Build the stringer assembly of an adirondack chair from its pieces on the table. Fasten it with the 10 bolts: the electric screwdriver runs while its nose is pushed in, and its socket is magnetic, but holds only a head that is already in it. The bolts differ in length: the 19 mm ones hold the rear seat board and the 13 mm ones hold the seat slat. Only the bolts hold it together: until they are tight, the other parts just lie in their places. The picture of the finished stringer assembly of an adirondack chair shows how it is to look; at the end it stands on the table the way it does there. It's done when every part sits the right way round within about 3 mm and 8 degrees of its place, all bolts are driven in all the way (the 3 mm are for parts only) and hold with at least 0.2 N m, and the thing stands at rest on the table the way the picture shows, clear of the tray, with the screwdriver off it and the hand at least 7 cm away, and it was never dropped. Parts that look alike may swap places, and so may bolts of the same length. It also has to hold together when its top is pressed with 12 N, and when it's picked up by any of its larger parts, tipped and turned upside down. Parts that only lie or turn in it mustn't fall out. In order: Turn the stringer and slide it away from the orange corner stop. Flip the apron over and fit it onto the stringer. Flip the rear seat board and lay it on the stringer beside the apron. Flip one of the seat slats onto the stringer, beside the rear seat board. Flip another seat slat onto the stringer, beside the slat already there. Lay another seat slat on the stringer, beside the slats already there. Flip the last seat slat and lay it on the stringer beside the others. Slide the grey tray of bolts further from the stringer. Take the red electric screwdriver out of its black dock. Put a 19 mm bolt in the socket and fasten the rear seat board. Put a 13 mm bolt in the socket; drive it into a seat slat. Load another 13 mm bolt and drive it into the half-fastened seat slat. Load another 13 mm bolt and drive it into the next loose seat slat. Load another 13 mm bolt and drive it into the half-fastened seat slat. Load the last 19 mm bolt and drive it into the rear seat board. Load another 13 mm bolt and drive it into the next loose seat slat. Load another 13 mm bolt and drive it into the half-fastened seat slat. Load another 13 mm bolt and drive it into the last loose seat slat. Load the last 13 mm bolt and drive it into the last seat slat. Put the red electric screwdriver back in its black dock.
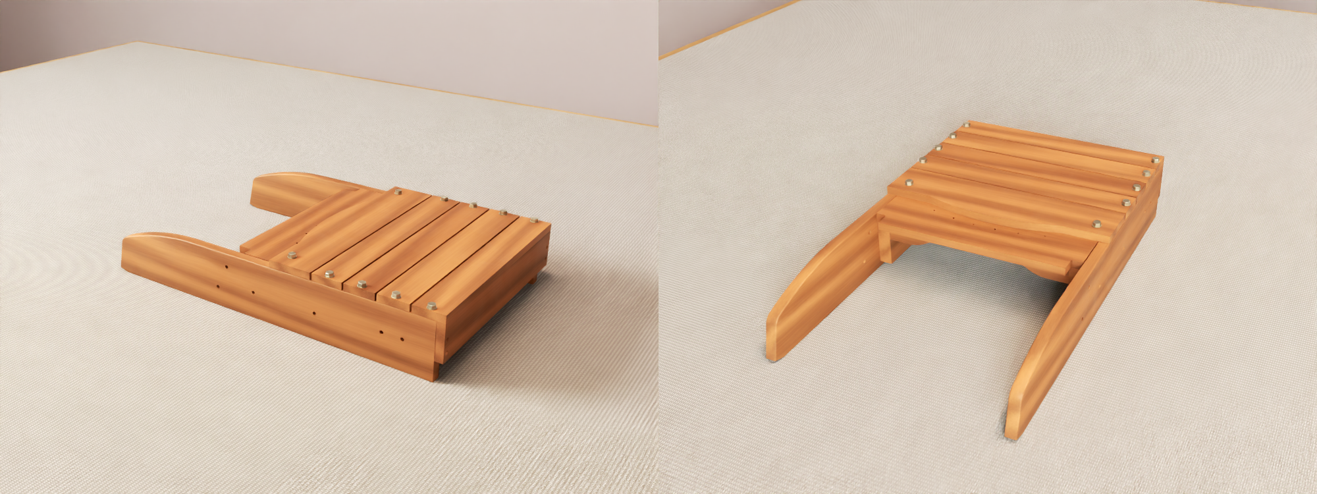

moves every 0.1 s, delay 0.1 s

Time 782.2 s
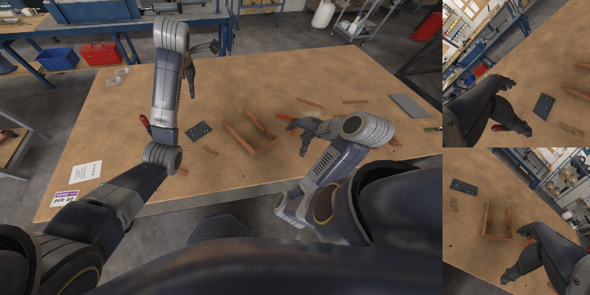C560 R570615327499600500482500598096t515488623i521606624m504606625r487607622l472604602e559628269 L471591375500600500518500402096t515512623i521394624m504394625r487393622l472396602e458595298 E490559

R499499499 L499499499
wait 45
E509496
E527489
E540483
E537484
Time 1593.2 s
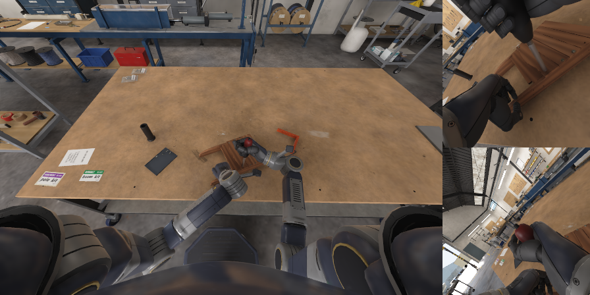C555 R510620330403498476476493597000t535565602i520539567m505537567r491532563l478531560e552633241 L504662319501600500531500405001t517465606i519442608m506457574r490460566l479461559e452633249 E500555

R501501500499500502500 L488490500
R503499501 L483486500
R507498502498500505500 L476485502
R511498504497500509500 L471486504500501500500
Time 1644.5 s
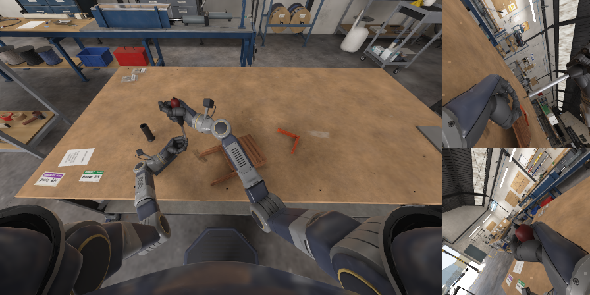C555 R444589347403497476476494597000t534565601i520539567m505537567r491533563l478531560e538625273 L461640352598480501501500400000t517459606i519448607m507455566r490458559l478459553e447631259 E500555

R501496499t499503499l501509488 L496499499
R504494500 L493499499
R509494502i501507489 L490499499
R517496505 L489499499501500501500
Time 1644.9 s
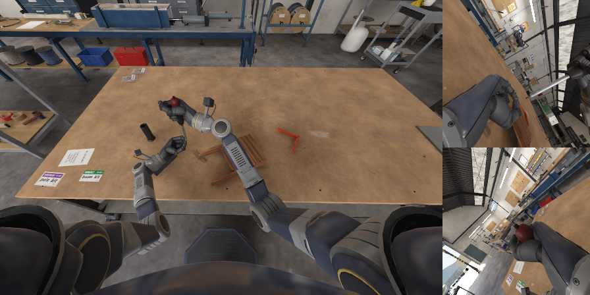C555 R444587347403497476476494597000t534565602i520539567m505537567r490532563l478531560e538625274 L459640351598480501501500400000t517459606i519448607m507455566r490458559l478459553e446631259 E500555

R526499508 L489499500501500503500l500500501
R534503512 L496499502500501509500
R540506514 L505498504500502516500
R542507514r499509492l500509488 L516498507501502523500t500499499i500501499m500500502r500501502l501501501
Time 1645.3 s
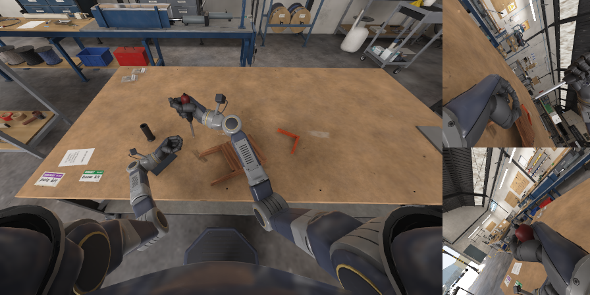C555 R455587351403497476476494597000t534565602i520539567m505537567r490532563l478531560e541625274 L455640352599486501501500400000t517459606i519448607m507455566r490458559l478459553e445630262 E500555

R542507514 L524498509502502529500t500502500i499497500l501502503
R542507514t499504497i502507489 L527497509502503532500t500505500i499495500m500502505r500503504l500501502
R541507515 L529497508501503533500m500501505r500502504l500502503
R541507515 L531499509501502533500t500504500i499496500l500501503
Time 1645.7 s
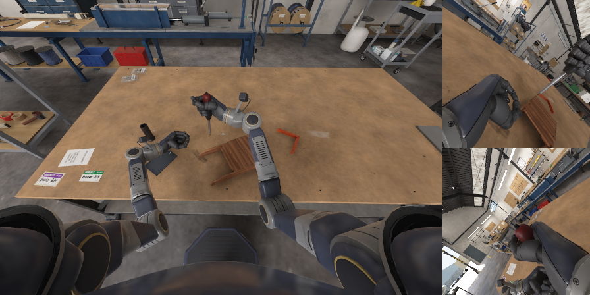C555 R473591358403497476477494597000t534565602i520539567m505537567r490533563l478531560e545626275 L464641356596527497496501400000t517460606i519446607m507456569r490459561l479461556e445631261 E500555

R542507514r500509491 L533500509501501533500m499500502r500500502
R542507514 L536502509501500532500m499500502r500500502
R542506515 L540505509500498530500l500499501
R542507515500500499500 L545509509500495529500r500499501
